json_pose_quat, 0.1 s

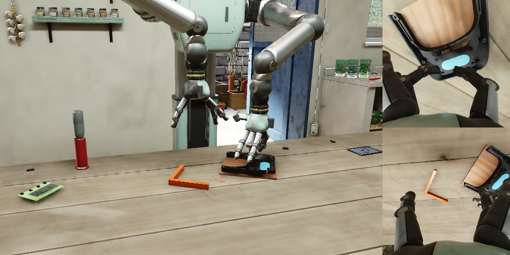R 440 -166 939, 0 0 -100, 0 100 0, 126, tips 0 -76 145, 23 103 129, 0 74 147, -23 103 129. L 504 41 827, -1 1 -100, -58 81 1, 24, tips 0 22 129, 23 -102 129, 0 -20 130, -23 -99 132. Base. Camera 1482 -482 1211, -93 27 -26, 28 96 0
{"right": {"position": [0.440, -0.166, 0.939], "rotation": [0.002, 0.000, -1.000, 0.001], "gripper": 0.126, "thumb": [0.000, -0.076, 0.145], "index": [0.023, 0.103, 0.129], "middle": [0.000, 0.074, 0.147], "ring": [-0.023, 0.103, 0.129]}, "left": {"position": [0.504, 0.041, 0.827], "rotation": [0.004, 0.304, -0.953, -0.005], "gripper": 0.024, "thumb": [0.000, 0.022, 0.129], "index": [0.023, -0.102, 0.129], "middle": [0.000, -0.020, 0.130], "ring": [-0.023, -0.099, 0.132]}, "base": [0.000, 0.000, 0.000]}

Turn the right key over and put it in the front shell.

{"right": {"rotation": [0.002, -0.001, -1.000, 0.002], "thumb": [0.000, -0.075, 0.145]}, "left": {"position": [0.492, 0.073, 0.836], "rotation": [0.006, 0.303, -0.953, -0.006], "middle": [0.000, -0.020, 0.131], "ring": [-0.023, -0.103, 0.128]}}
